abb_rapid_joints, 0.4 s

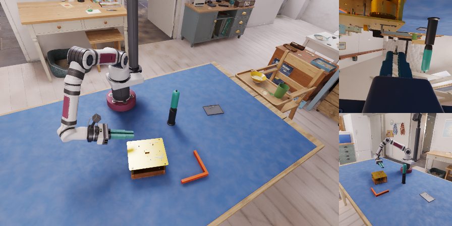R joints 47 57 93 19 110 -12, 358 -91 135, 26 93 -28, -97 26 -2, 8. Camera 864 -286 812, -57 43 -70, 51 85 11
MoveAbsJ [46.8,56.7,93.4,19.3,110.4,-11.6], vmax, fine, tool0;
g_MoveTo 8.3;

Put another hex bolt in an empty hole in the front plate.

MoveAbsJ [49.4,62.1,92.1,21.6,108.7,-16.1], vmax, fine, tool0;
g_MoveTo 0.1;
